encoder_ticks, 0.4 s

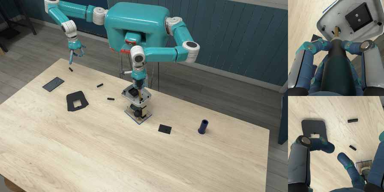R joints 86 92 -77 133 -76 82 148, 326 -331 300, 0 0 -100, 0 100 0, 12, tips 0 -12 111, 96 0 109, 0 13 112, -95 0 109. L joints 84 46 -63 91 -87 99 -48, 486 165 307, -1 1 -100, -34 -94 0, 22, tips 0 20 122, 17 0 122, 0 -16 122, -18 0 123. Torso joints 486. Base. Camera 1230 432 1079, -64 -21 -74, -30 96 -1
3023,3100,1174,3563,1181,2983,3734,12,0,-12,111,96,0,109,0,13,112,-95,0,109,3003,2566,1330,3080,1055,3175,1506,22,0,20,122,17,0,122,0,-16,122,-18,0,123,486,0,0,2048

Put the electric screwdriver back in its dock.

3024,3102,1174,3565,1182,2982,3734,12,0,-12,111,96,0,109,0,13,112,-96,0,109,3026,2571,1340,3074,1075,3199,1505,8,0,-3,108,-13,1,101,1,17,98,16,0,100,486,0,0,2048
